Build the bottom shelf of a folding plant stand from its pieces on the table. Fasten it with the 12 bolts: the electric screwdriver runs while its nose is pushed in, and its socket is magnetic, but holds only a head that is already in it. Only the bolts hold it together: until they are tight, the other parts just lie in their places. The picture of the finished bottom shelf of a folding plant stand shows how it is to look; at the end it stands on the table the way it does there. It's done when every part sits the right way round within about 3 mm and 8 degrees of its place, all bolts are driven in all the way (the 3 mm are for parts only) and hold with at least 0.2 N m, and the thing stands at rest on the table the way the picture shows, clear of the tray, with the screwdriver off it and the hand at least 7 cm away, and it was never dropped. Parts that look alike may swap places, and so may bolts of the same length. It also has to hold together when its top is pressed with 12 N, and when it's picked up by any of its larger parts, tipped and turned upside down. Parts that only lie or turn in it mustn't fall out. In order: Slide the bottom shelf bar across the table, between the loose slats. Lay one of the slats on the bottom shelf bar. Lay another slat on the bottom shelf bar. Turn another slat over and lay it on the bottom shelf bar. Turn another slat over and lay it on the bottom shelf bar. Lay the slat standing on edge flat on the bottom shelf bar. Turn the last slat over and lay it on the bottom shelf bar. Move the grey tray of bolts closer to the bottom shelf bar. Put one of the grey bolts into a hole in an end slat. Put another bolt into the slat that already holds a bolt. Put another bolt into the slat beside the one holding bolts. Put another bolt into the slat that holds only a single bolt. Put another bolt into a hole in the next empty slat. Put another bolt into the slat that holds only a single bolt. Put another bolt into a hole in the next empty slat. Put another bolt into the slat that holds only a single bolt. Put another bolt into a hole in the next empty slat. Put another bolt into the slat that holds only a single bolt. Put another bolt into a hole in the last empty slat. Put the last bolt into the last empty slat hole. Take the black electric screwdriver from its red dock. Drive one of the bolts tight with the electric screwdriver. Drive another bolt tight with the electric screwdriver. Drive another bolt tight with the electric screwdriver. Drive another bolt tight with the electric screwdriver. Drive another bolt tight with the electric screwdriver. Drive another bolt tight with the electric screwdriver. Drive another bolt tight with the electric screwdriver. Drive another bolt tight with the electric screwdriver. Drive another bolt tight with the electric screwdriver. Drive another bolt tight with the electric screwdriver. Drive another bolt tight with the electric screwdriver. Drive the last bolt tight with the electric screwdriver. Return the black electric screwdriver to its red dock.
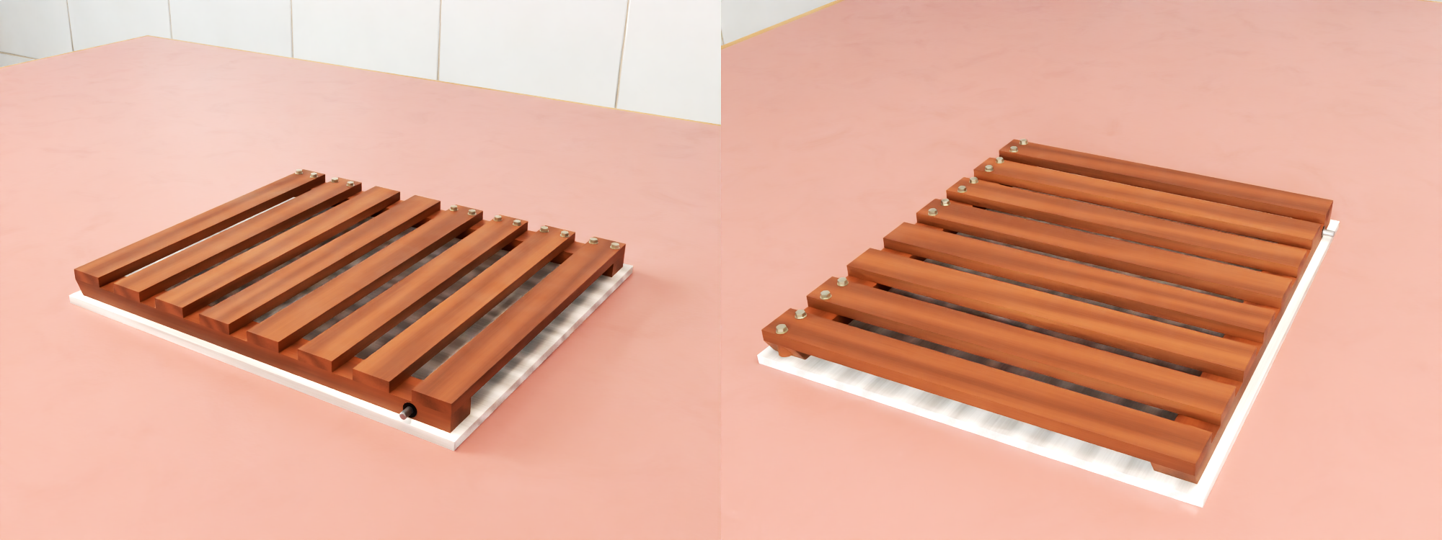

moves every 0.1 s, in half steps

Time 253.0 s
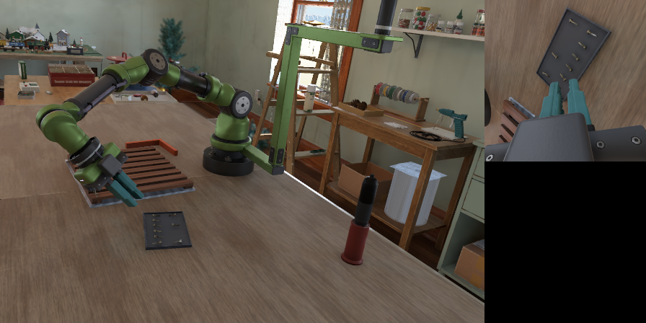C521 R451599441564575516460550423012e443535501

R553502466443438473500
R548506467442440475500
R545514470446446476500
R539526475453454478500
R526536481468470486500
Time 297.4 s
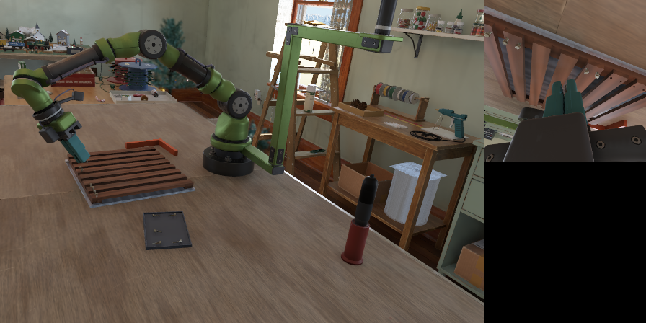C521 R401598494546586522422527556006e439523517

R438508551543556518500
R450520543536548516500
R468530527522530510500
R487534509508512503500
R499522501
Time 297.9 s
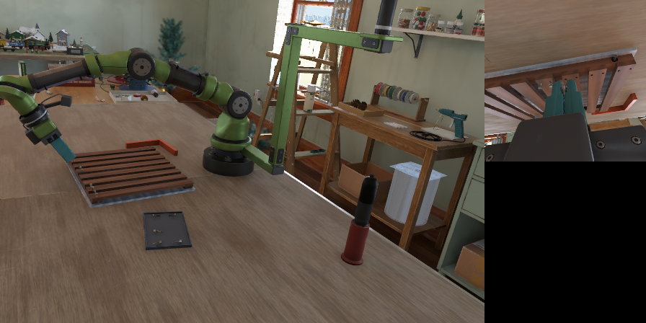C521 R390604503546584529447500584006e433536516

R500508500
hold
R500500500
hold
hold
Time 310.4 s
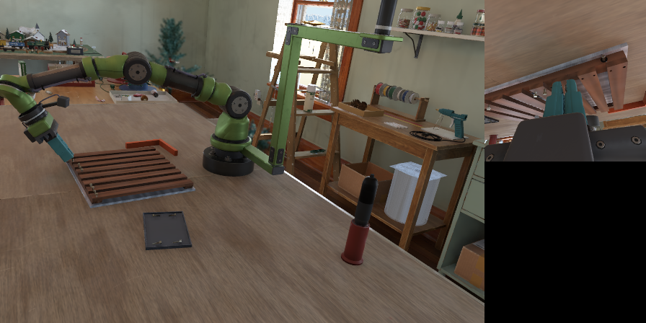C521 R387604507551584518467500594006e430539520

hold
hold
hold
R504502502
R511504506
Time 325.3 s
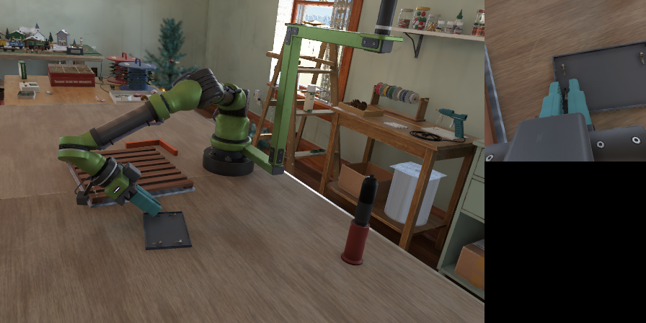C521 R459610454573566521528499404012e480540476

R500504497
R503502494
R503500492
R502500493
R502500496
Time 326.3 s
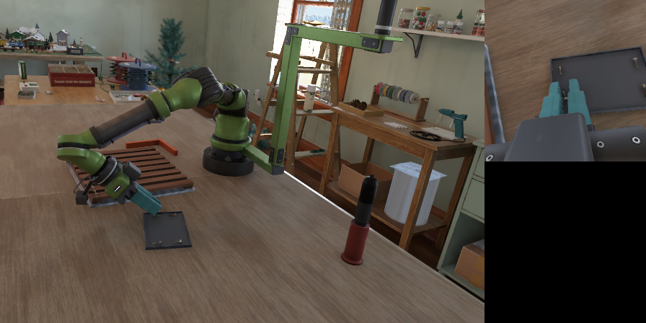C521 R460608453572566523531499405012e480539476

R497480503500480500500
R499480501500480500500
R498480504500480500500
R499486501500486500500
hold
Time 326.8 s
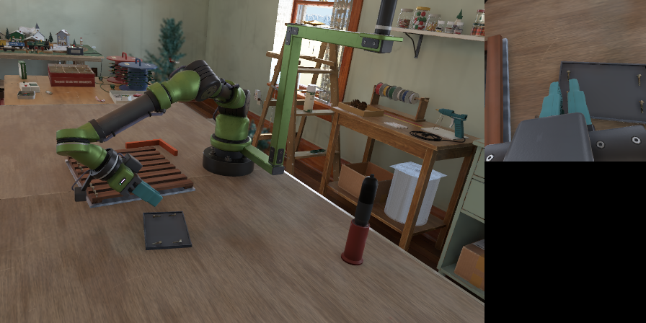C521 R459603453566566536549499413012e478536478

hold
hold
Re491492505
hold
hold
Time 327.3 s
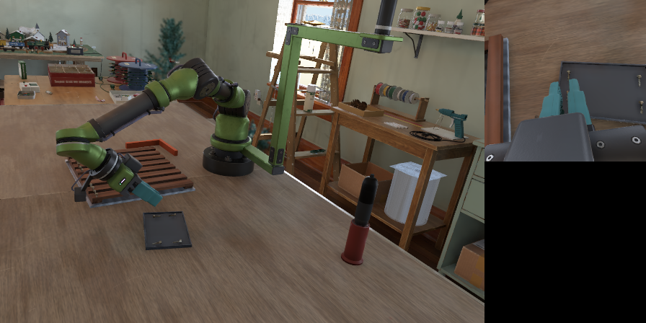C521 R459603453566566536549499413012e476535479

hold
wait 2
R500508503
R501518504
R501524504
R501524501500502500500
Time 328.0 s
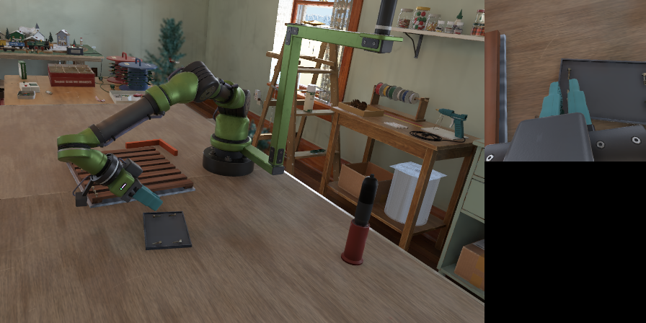C521 R459606454566566536549499413012e477537478

R500524500
R499522499
R499518499
R500514500500502500500
R500510500
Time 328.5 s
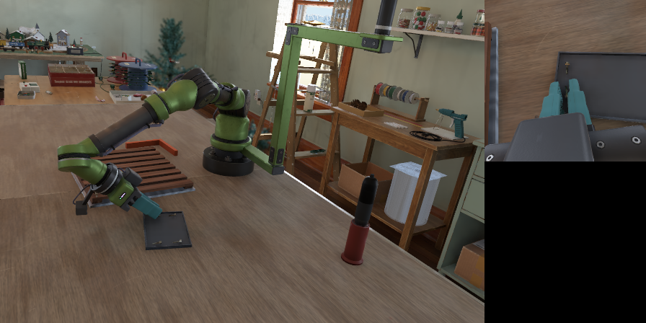C521 R459611454567566536548499412012e477540477

R500506500500500500488
hold
hold
hold
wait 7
R499490501
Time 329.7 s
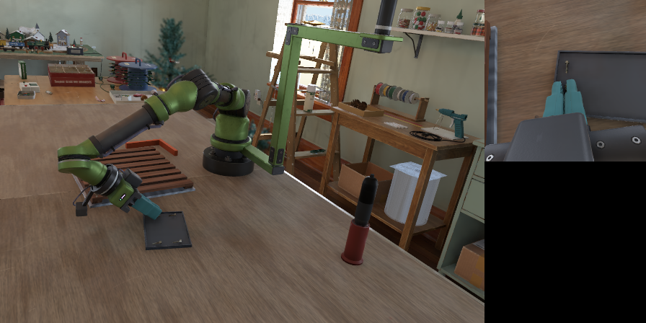C521 R459612454567566536548499412006e477541477

R496468504496498498500
R481456515482486495500
R459460532461466490500
R440472547444452486500
R431482552437444484500
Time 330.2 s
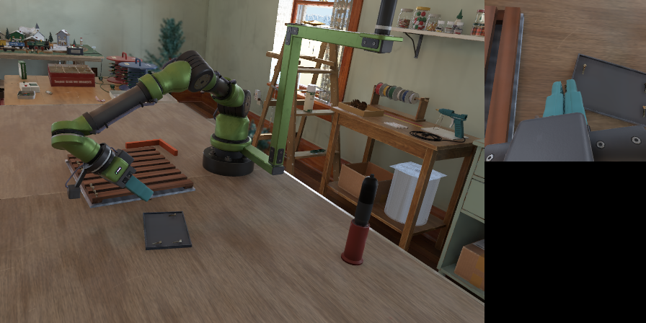C521 R453604459565569533561479424006e472530482

R429490553438440486500
R429494553441438486500
R429494553443436487500
R429494553443434487500
R431494555445432487500
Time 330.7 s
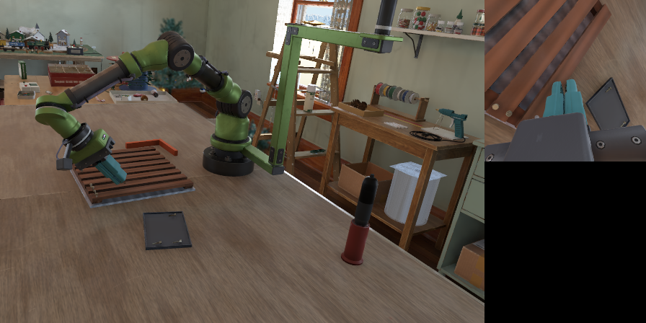C521 R432601474558577526580440499006e459522495

R431496555448432488500
R431494555448430488500
R429494556451428488500
R429494556454426488500
R432496556455426487500
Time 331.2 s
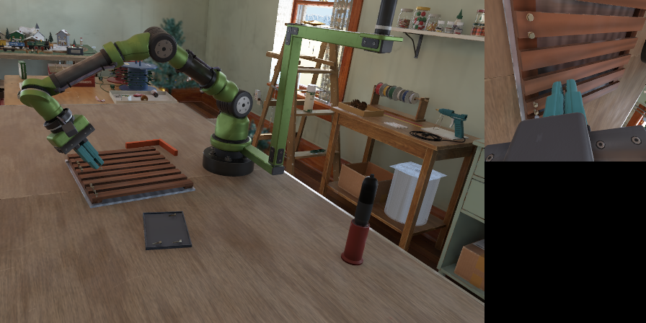C521 R412599489551583524547449572006e447521508

R432494556457424485500
R431492555458424484500
R432494556461424481500
R434498558463424480500
R439506552464428481500
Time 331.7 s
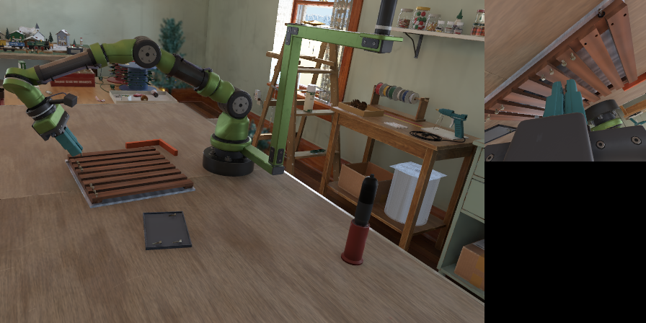C521 R393598504547584527478482596006e435529518

R445516544470438484500
R462526529481456488500
R481534515490476492500
R494528505
R499514501
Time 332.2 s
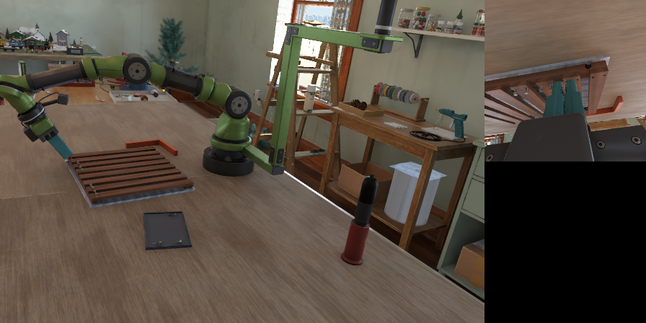C521 R385604511546584529446500584006e430540521

hold
hold
hold
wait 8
R501500501
R508504506
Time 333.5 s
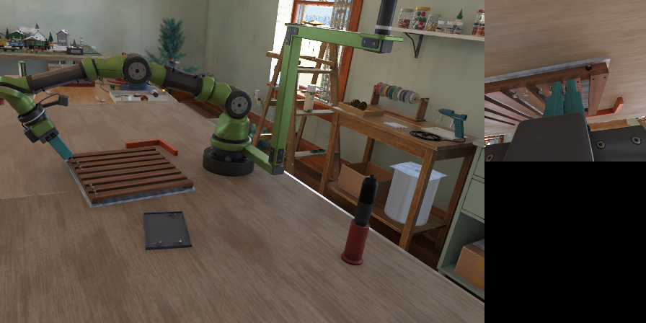C521 R385605511546584529446500584006e430540521

R512506508
R511506506
R507504505
R503506503
R500506500
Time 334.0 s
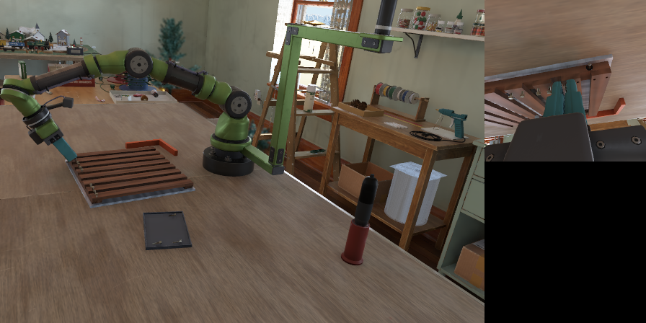C521 R387606513546584529446500584006e431536522

R500508500
R500506500
R500506500
R500504500
hold
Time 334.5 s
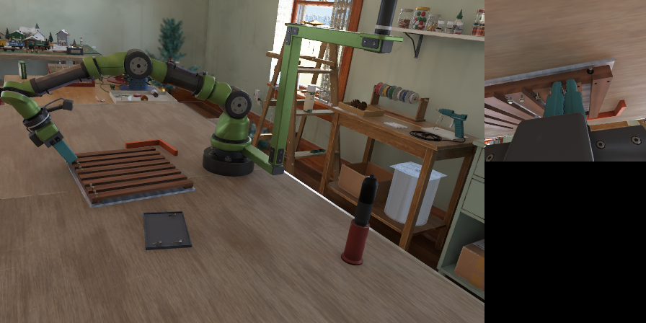C521 R387608513546584529446500584006e430536522

hold
hold
hold
hold
hold
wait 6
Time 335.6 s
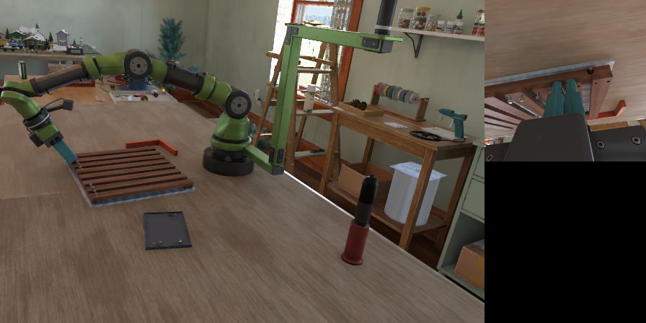C521 R387608513546584529446500584006e430536522

hold
hold
hold
hold
hold
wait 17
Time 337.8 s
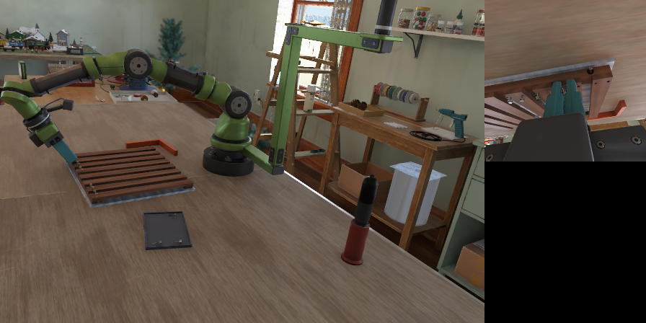C521 R387608513546584529446500584006e430536522

hold
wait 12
R500500500500500500514
R500500500500500500504
hold
hold
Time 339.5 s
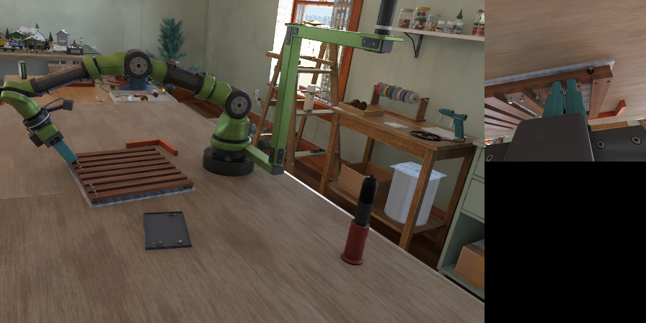C521 R387608513546584529446500584015e430536522

hold
hold
hold
hold
hold
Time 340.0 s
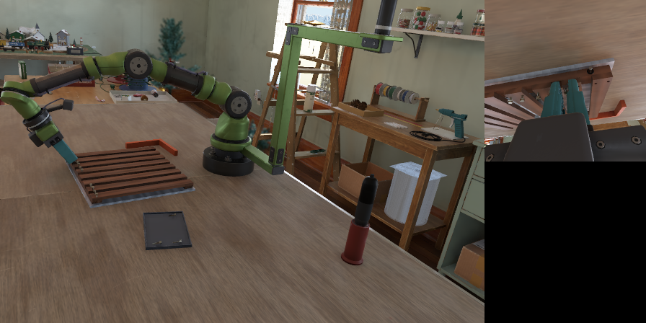C521 R387608513546584529446500584010e430536522

R497482497
R496460496500500503500
R512454478504498513500
R537464458509496524505e557412470
R555478442512496535500
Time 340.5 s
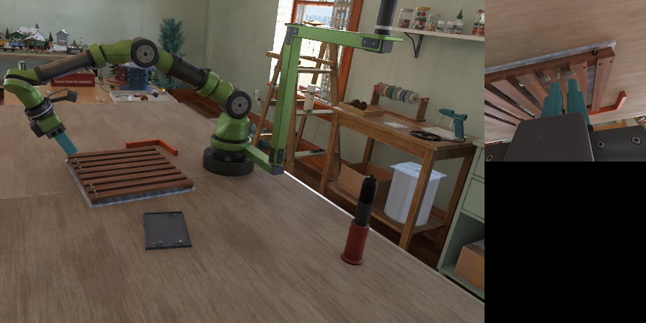C521 R389600509540586531446495584010e437525519

R564492439511498542500
R567500437506498543497
R567500437504498543500
R568498435499500544500
R571498435496500544507
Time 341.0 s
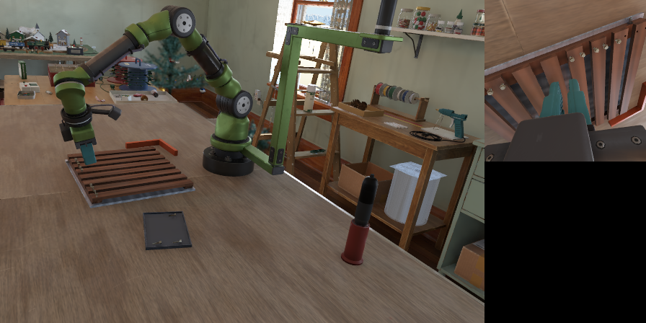C521 R409599491499593537452467582012e460505512

R572500437491498543500
R572500440487498542500
R575500440482500540500
R578500443480500540500
R582500447475498538500
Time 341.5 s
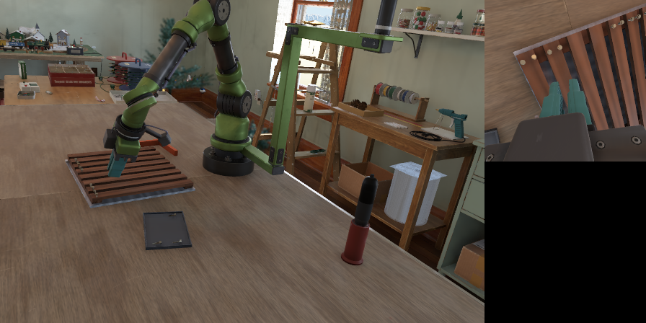C521 R429599475462589524465462586012e481496511

R585500450471496537500
R587500453469498534500e556488506
R589502455465496529500e539492505
R589502455460494528500e528498499
R587504456459494526500e522506488
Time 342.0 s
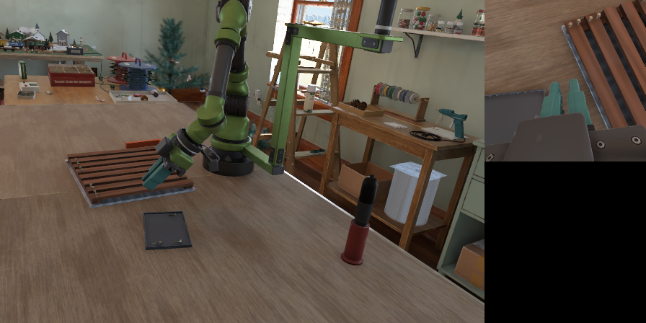C521 R451599464438578499470478593012e495493512

R577516463462494521500e511516471
R561530469467494514500e504526456
R536538481480498508500e494530454
R515538492491500502500e486528461
R501526499
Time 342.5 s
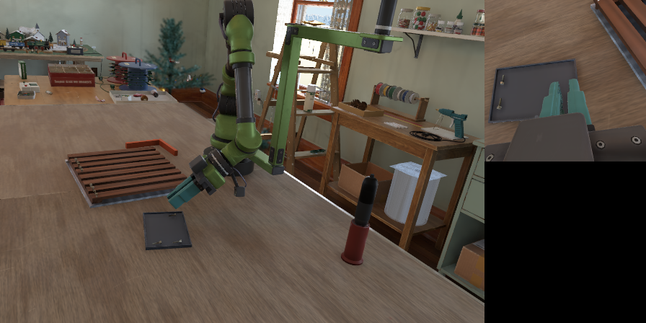C521 R467606456428565476468500595012e496499502

hold
R500502500
hold
R500500500
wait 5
R500504500
R501510499
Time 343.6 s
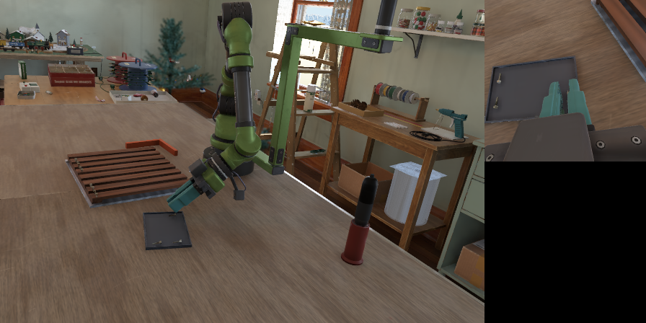C521 R467608456428565476468500595012e495500500

R501514499
R500514500
R500510500
R502506496
R502502493
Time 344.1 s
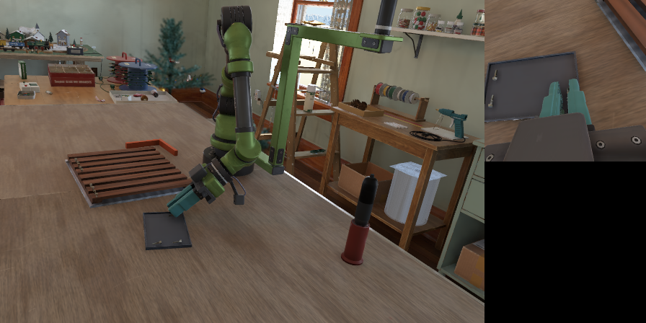C521 R467611456428565476468500595012e495502498

R502500493
R503500494
R503500494
R502496496
R500488497
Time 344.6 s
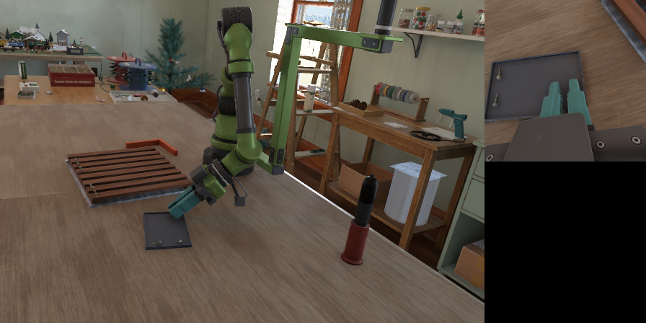C521 R468611454428565476468500595012e495503497

R500482500500504500500
R500480503500512500500
R498480504500518500500
R498480504500520500500
R497480503500520500500
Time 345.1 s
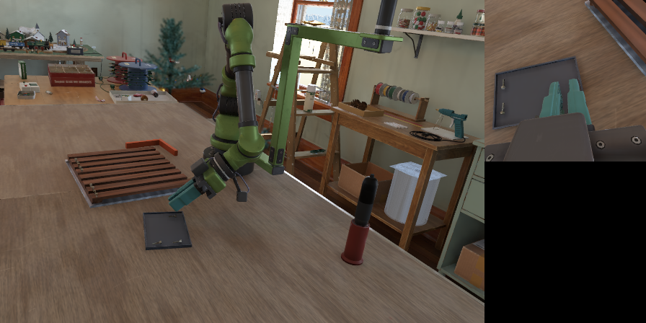C521 R468606455426565484479500598012e496501500

R500480503500518500500
R500486503500514500500
hold
R500498500
hold
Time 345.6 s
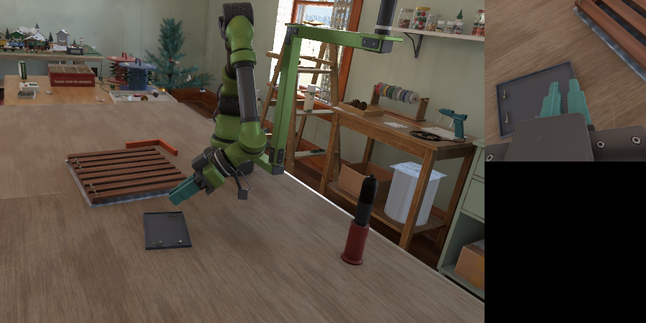C521 R468602455425565492489500599012e496500500

R500500500
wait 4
R500506500
R500514503
R500522503
R500526500500502500500
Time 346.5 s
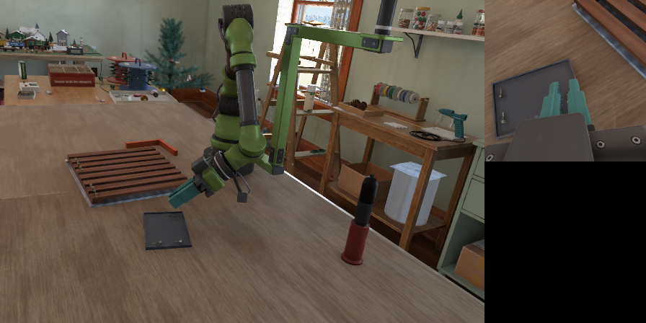C521 R468605456425565492489500599012e496502499

R500526500
R500526500
R500522500
R501516499
R501512499
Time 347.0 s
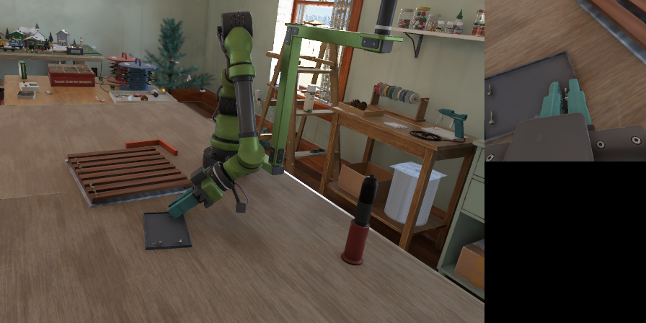C521 R468611456425565492490500599012e496506494

R500508500
R500506500500500500488
hold
hold
R500506503
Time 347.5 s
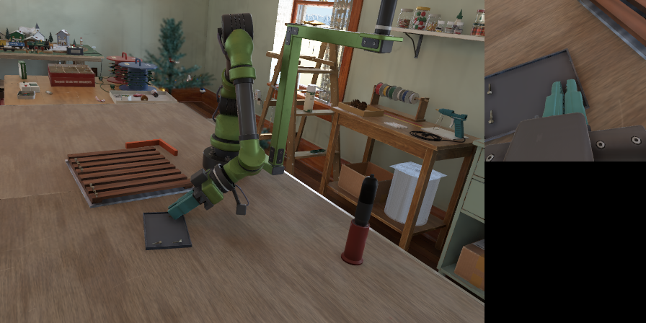C521 R468612455424565492490500599007e496506493

hold
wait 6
Re511500501
R498496504
R494476505503500497500e490480522
R480456510509502492500
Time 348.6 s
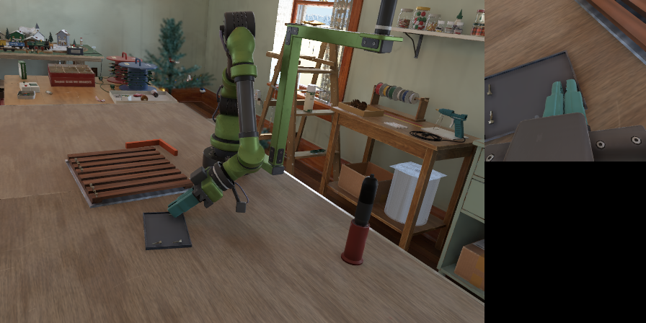C521 R467610456425566493489499599006e496504495

R453456526521506484500
R430466542531508475500
R417480548534508469500
R413488552531508466500
R413490552529506463500
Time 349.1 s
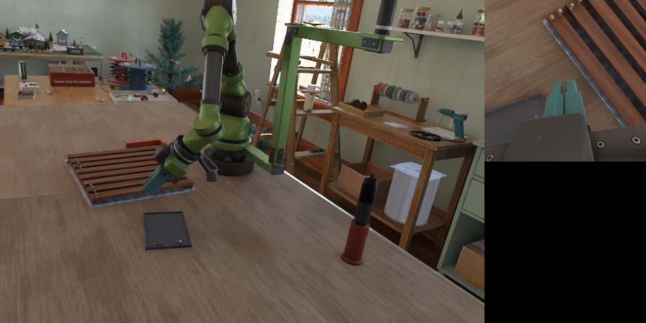C521 R449602466443580516493476597006e483497508

R414492551525504462500
R417494551522502461500
R418494556518502460500
R419494557513502458500
R419494557511500458500
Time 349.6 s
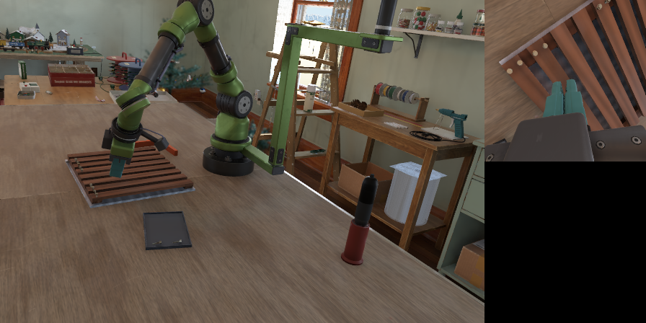C521 R426600481477591534484462591006e467499515

R421494558508500458500
R422494560502500458500e426536529
R425494560498500459500
R426496562495500459500
R426496562491500460500
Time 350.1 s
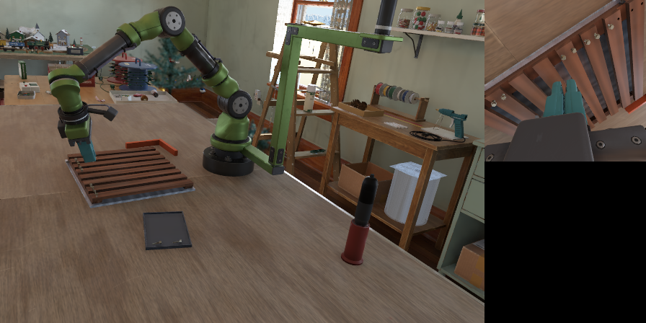C521 R407598495510593536472468591006e448509522

R426496562486500461500
R428496563485502462500
R433502560482502465500
R442512552482500471500
R456522540485500478500
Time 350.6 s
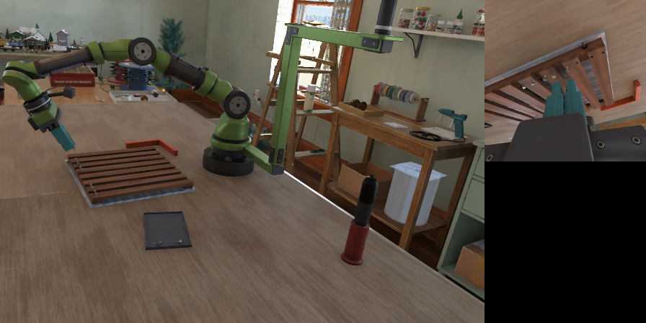C521 R386599512546587521466495594006e430532528

R475532523492500488500
R491534508
R497520500
R499506499500500500500
hold
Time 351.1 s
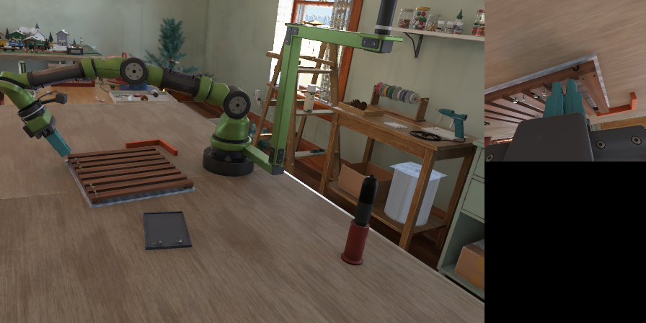C521 R382604515550585518467500594006e426543528

hold
hold
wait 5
R501500501
R507504505
R512506508
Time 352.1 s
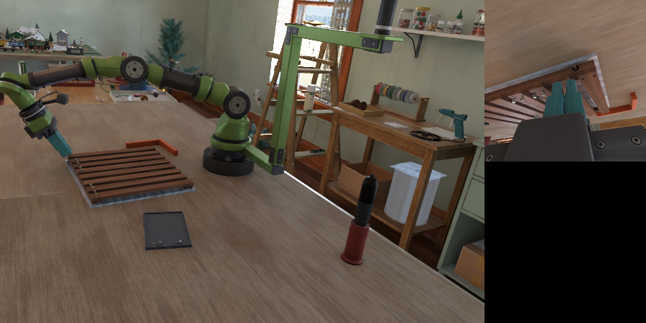C521 R383605516550585518467500594006e426541529

R512506508
R508506506
R503506503
R500506500
R500508500
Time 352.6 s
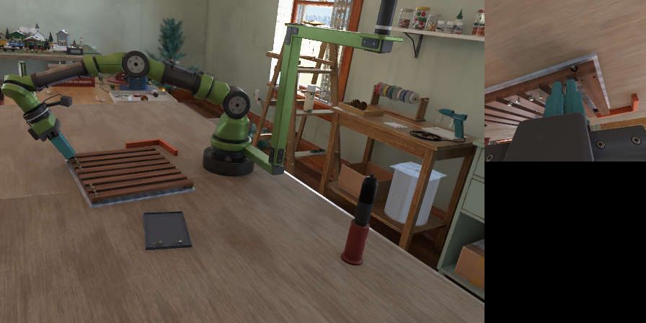C521 R384607517550585518467500594006e427538531

R500508500
R500506500
R500504500
hold
hold
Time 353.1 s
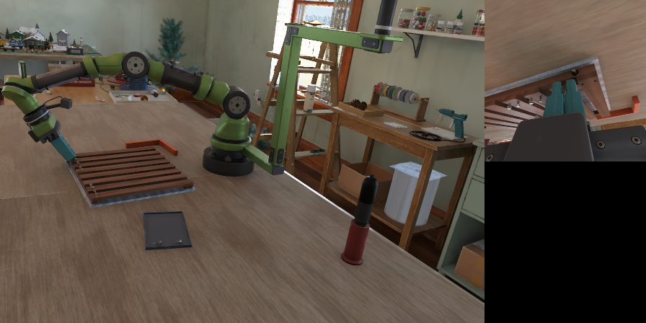C521 R385608517550585518467500594006e427539530

hold
hold
Re503500489
hold
hold
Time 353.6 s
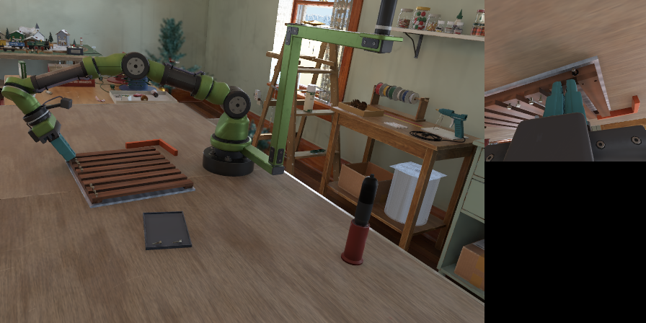C521 R385608517550585518467500594006e427539529

hold
hold
R500500500500500500514
R500500500500500500504
hold
hold
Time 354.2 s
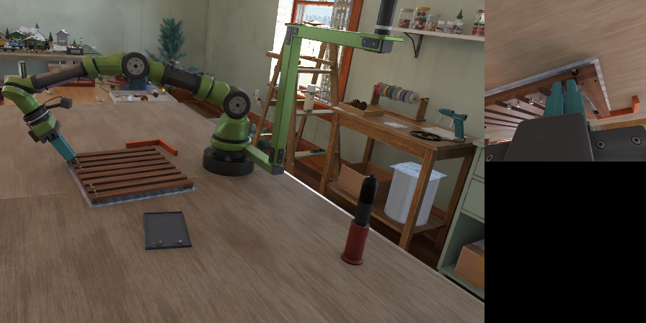C521 R385608517550585518467500594006e427539529

hold
hold
hold
hold
R500496500
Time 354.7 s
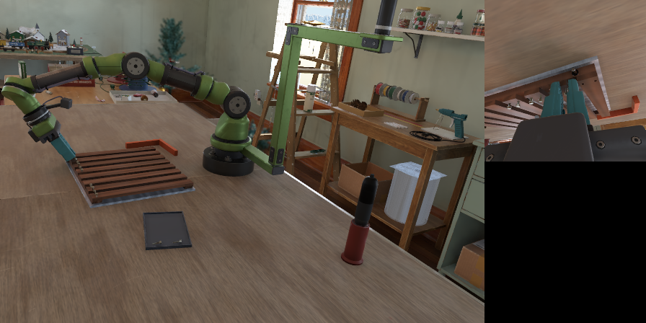C521 R385608517550585518467500594010e427539529

R497476497
R499456490501500501500
R520456468508496512500
R542466448513494520505
R557482435516494526500
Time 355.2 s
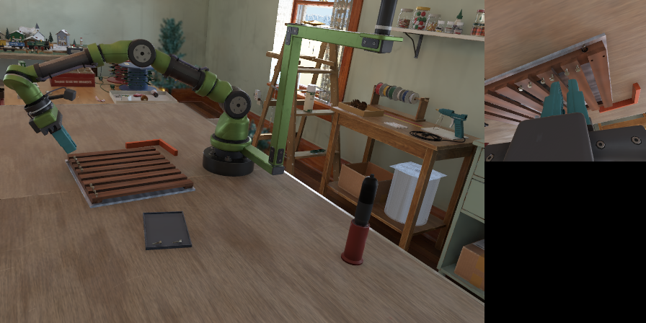C521 R389599510543587523465493593010e433527526

R563494432517494531500
R566500430514494533500
R567500431510494534497
R567500431507496534500
R567500431505496536500
